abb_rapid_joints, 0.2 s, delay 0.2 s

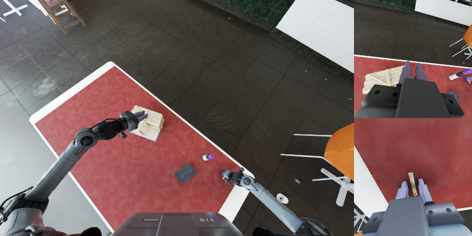R joints -22 43 -35 77 -21 -30 -75, 128 -386 14, 1 0 -100, 68 73 0, 30. L joints -1 53 -19 118 -34 -14 50, 481 189 422, 60 -60 -53, -71 -71 0, 17. Torso joints 701. Base. Head 0 69. Camera 216 0 1049, 36 0 -93, 0 -100 0
T_ROB_R: MoveAbsJ [-21.7,43.4,-34.8,76.6,-20.8,-30.1,-75.3], vmax, fine, tool0;
T_ROB_R: g_MoveTo 30.0;
T_ROB_L: MoveAbsJ [-0.9,53.0,-18.9,118.1,-33.9,-14.0,50.1], vmax, fine, tool0;
T_ROB_L: g_MoveTo 17.1;
Set_torso [701.3];
Set_base [0.0,0.0,0.0];
Set_head [-0.1,68.7];

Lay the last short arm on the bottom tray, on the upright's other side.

T_ROB_R: MoveAbsJ [-21.4,43.2,-34.9,76.2,-20.9,-29.9,-75.4], vmax, fine, tool0;
T_ROB_R: g_MoveTo 26.0;
Set_head [0.0,68.7];
